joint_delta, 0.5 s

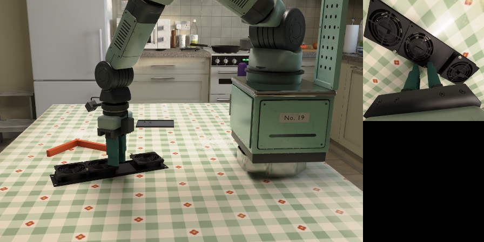R joints -39 61 -36 110 68 34 164, 438 54 47, 0 0 -100, -48 -88 0, 22. Camera 362 1009 400, -10 -96 -25, -100 10 1

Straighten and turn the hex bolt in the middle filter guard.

R533469541506442469269501
